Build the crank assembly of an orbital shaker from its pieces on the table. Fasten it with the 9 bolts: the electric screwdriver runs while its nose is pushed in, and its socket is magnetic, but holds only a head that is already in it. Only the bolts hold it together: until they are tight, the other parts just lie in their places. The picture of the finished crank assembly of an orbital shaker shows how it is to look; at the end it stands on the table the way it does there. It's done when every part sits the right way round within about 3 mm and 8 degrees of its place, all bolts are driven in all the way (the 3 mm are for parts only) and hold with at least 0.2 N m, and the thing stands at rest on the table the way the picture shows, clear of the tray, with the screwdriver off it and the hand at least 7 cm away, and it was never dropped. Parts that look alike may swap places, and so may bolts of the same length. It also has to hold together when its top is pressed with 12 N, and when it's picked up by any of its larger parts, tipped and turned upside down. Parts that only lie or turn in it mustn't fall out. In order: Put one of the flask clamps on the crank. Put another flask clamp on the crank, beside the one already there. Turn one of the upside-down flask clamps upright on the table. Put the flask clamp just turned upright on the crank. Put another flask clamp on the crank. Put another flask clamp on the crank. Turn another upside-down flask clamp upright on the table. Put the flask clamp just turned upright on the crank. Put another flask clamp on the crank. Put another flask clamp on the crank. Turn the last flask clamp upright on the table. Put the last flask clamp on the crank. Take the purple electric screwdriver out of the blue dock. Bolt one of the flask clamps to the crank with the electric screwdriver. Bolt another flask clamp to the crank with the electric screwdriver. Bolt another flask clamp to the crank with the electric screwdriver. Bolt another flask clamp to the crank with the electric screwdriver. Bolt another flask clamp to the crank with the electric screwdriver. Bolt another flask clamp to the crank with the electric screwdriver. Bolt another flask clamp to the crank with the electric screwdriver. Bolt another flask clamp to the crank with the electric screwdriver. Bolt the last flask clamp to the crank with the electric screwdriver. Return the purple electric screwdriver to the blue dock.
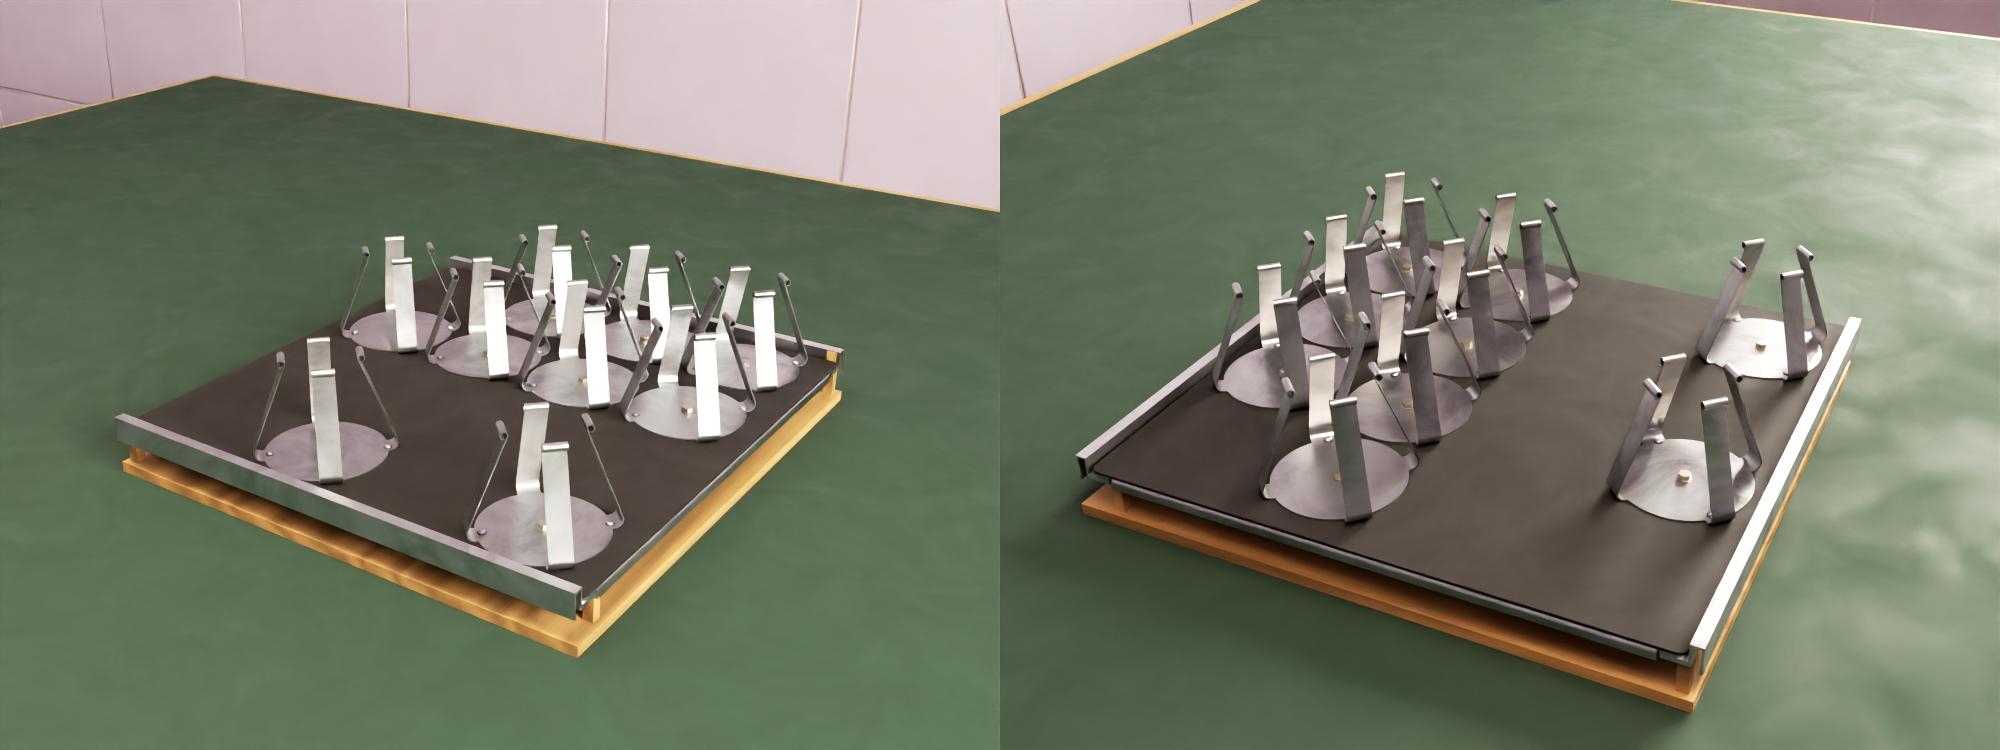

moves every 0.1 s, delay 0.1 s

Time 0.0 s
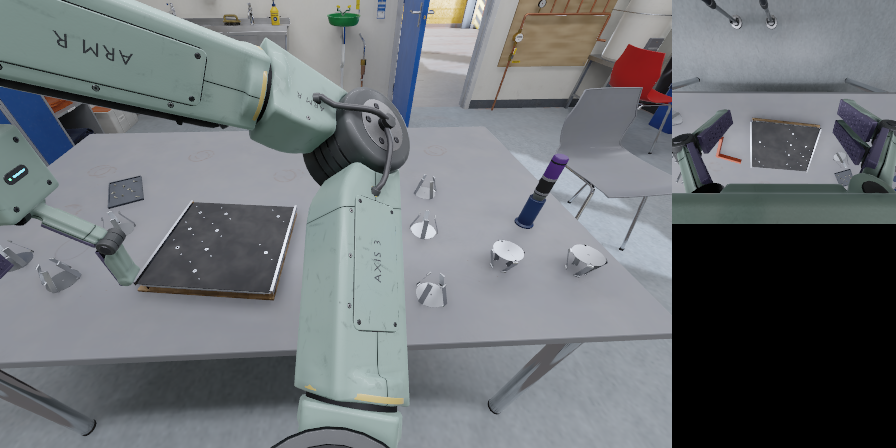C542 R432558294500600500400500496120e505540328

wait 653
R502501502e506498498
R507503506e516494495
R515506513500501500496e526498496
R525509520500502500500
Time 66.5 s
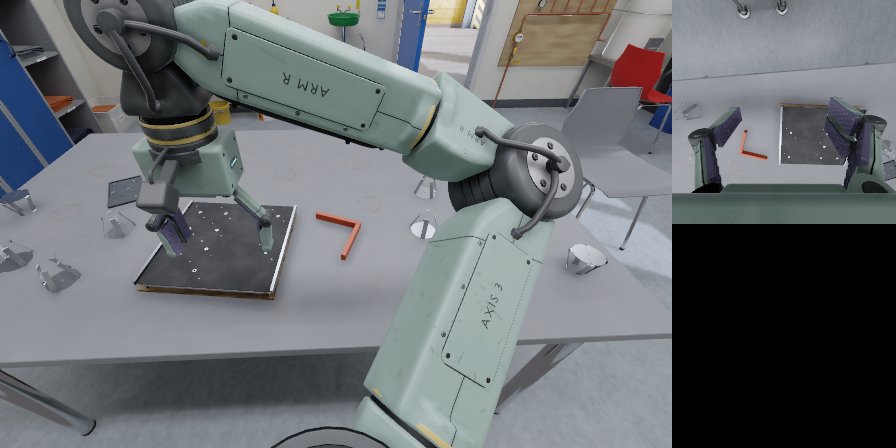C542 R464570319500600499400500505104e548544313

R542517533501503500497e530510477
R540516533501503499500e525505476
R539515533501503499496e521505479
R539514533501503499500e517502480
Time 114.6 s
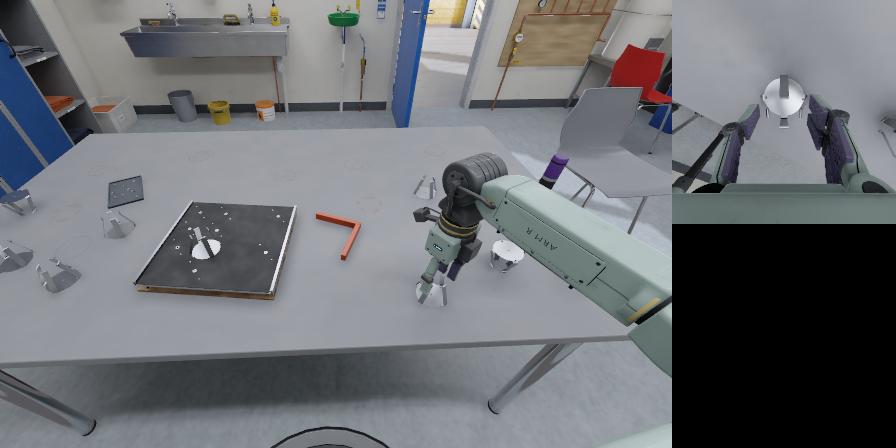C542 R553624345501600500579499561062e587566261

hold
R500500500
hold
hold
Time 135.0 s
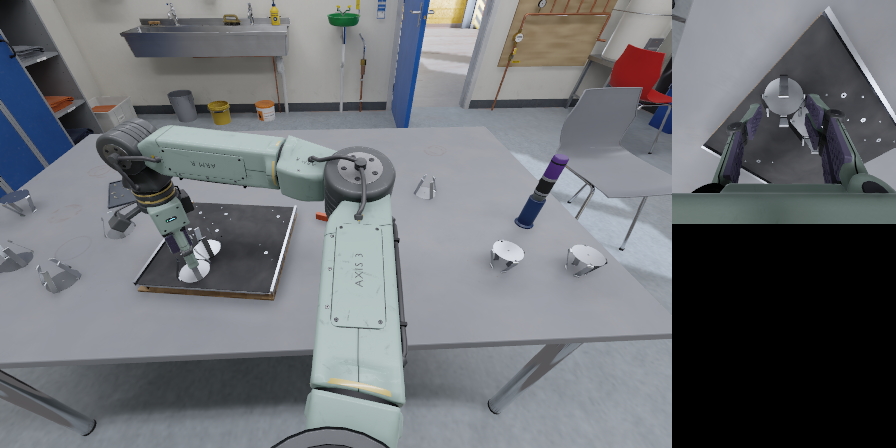C542 R419615357499600500435499576056e507561335

R519472500501502497500
R534479500502504494500
R547492501503505492500
R553499502503506491500
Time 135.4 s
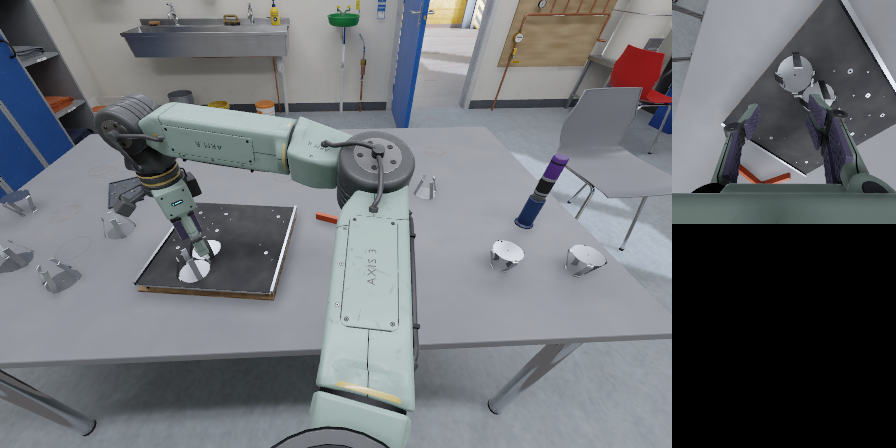C542 R430606357506600503439501579060e512554333

R554500502503506490505
R555500503503506490500
R554501503503506490507
R554501504503506490500
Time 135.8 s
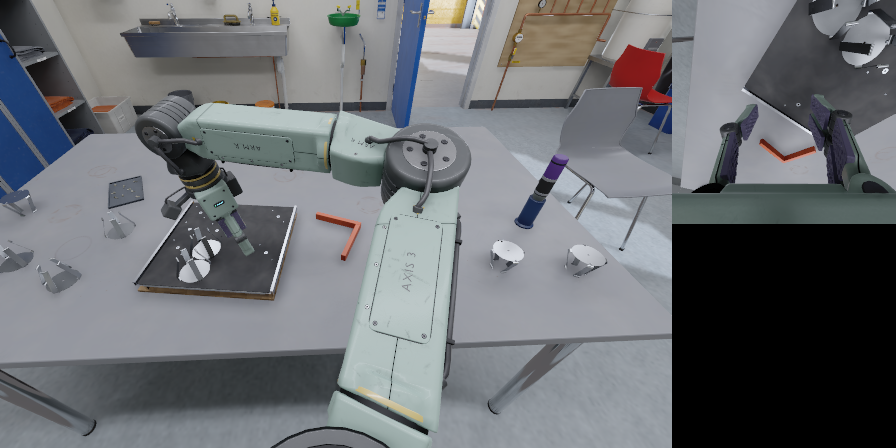C542 R453606358519598507446505584067e526550327

R553501504503506490503
R553501504503506490500
R554501504504506490500
R553500503504506490500
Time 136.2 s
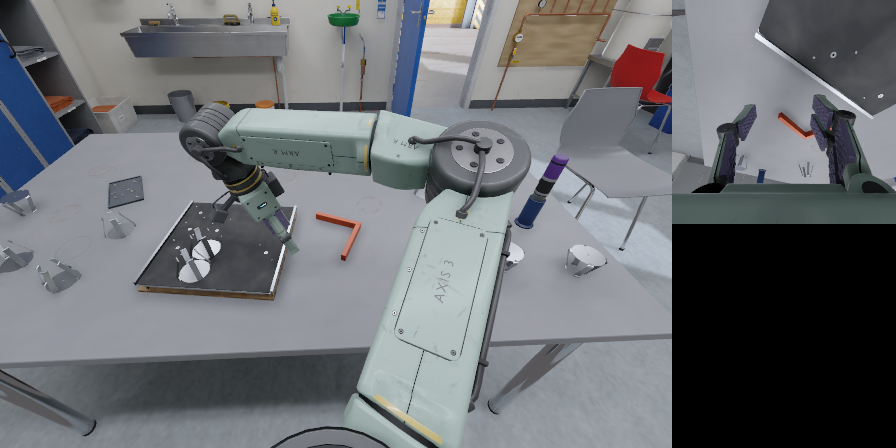C542 R476607360534594510455507589070e538546321

R552499502503506490505
R552499502503506490500
R552500503503506490503
R553501504503506491500e519497482
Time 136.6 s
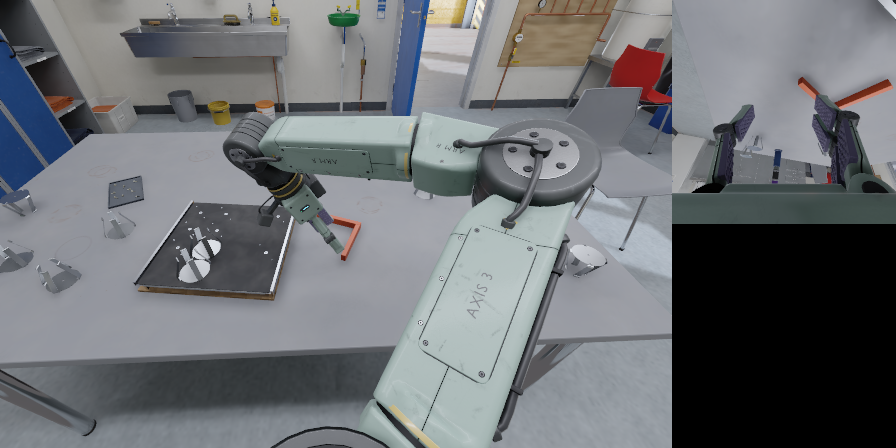C542 R499607361547587511464508593077e548542312

R554502504504506491500
R554501504504506490500
R553500505504506490505
R554500504504506490500
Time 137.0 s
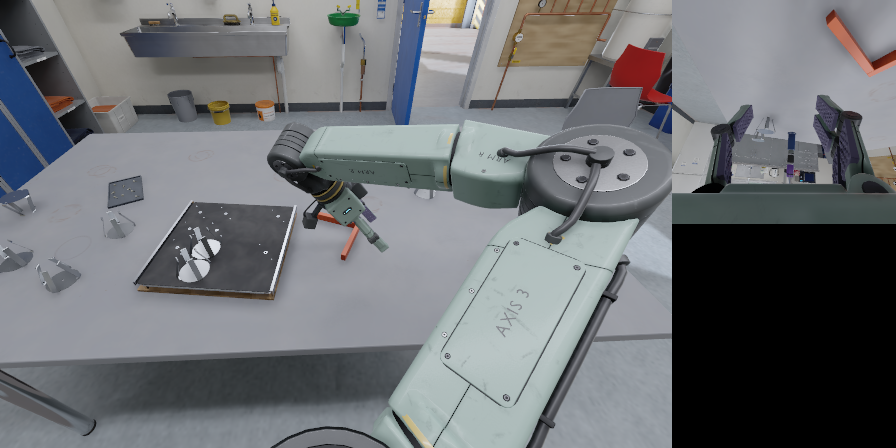C542 R522607362560579510474508596080e556540304

R554500503503506490503
R553499503503506490500
R554499503504506491500
R553500502504506491500e512501487
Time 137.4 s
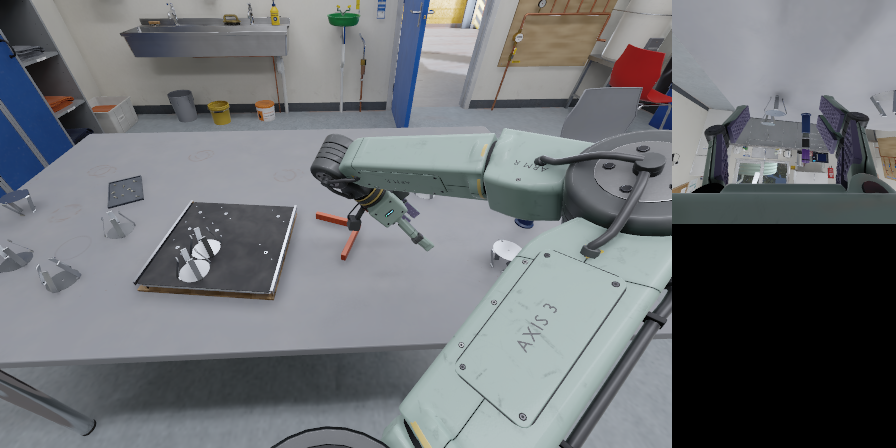C542 R545607364571570508483506598086e561538297

R554501502504506490505
R553502502504506490500
R552503502504505490500
R547509501503504490500
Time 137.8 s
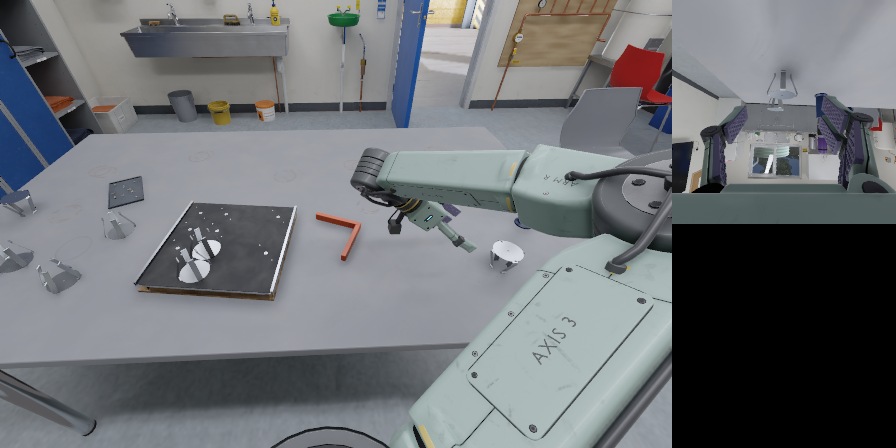C542 R569608364581559504493502600091e565539292

R537519502502502491500
R527526502502501492500
R519529502501500493504
R512525501500500495500
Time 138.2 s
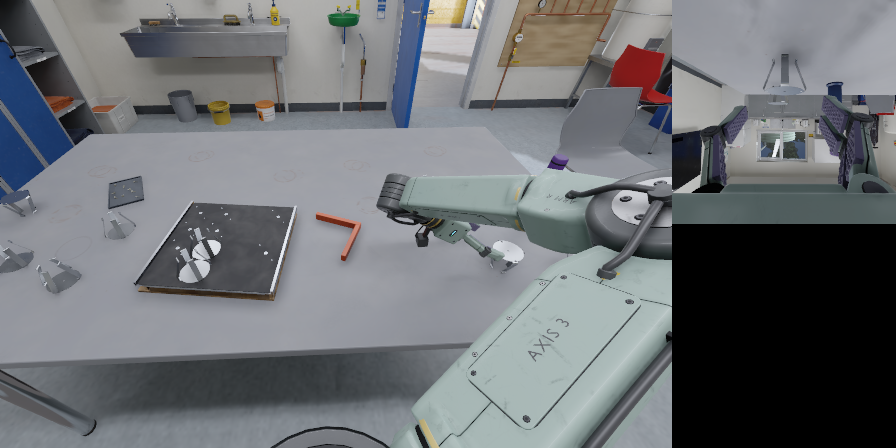C542 R584616365588548502497500600091e568543292

R506517501500500497500
R502508501501499498497
hold
R500500500500500500500
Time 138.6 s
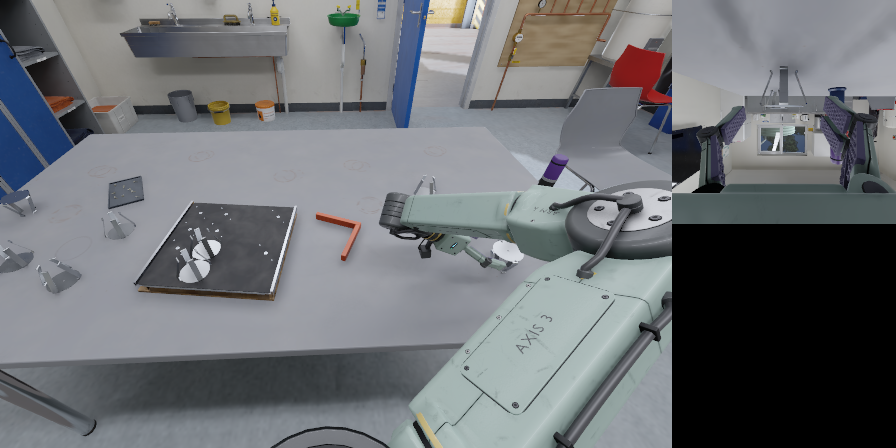C542 R587622365590544503497500600092e568548295

R500500500
hold
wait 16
R501501500
R506503500e504505497
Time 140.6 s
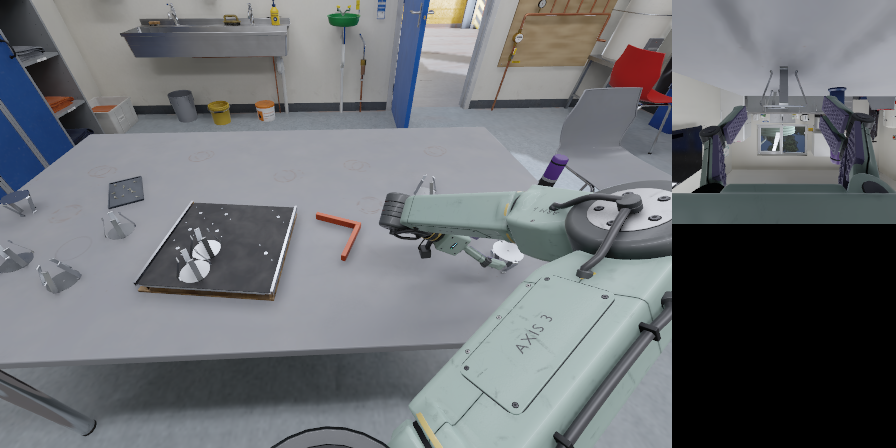C542 R587622365590544503497500600092e568548295

R512506500
R520508500
R524509501
R521508500
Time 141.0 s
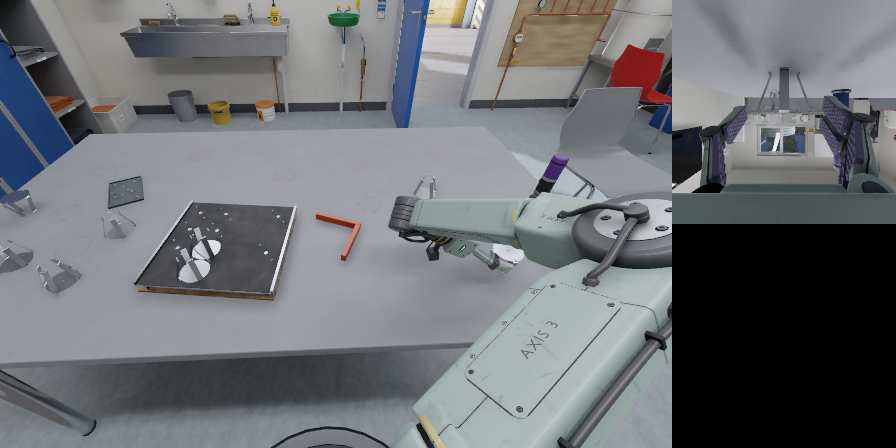C542 R593625365590544503497500600092e570550294

R515507499
R508504500
R504502500
R502500500
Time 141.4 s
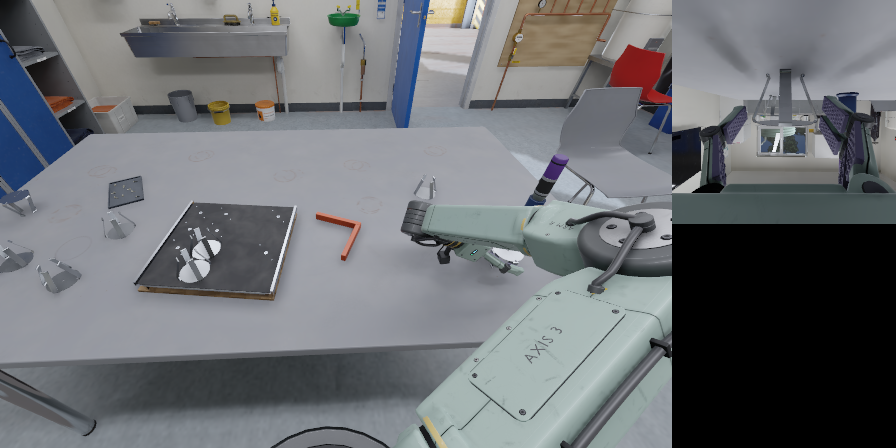C542 R599627365590544503497500600092e571552292

hold
hold
R500500501500500500473
hold
hold
